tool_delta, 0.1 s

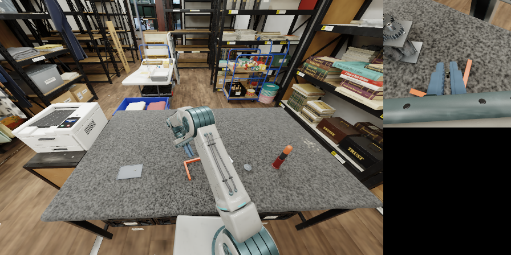R -5 627 471, 47 65 -60, -79 0 -62, 8. Base. Camera 765, 0 66 75, 100 0 0

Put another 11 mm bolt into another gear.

R524460512522514484492 B500500500
